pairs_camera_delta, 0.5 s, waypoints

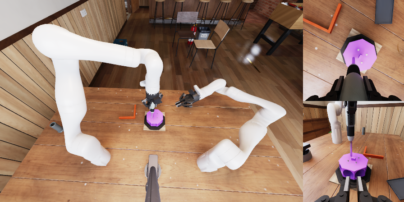R 203 20 822, -90 43 9, -30 -75 59, 12. L 6 27 710, 0 62 79, 89 -36 28, 34. Camera 819, 0 -62 -79

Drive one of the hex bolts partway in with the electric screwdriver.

R: position x=+0 y=+0 z=+0 | L: position x=+1 y=+2 z=+2 rotation rx=-0.1 ry=+0.0 rz=+0.0 grip=-10
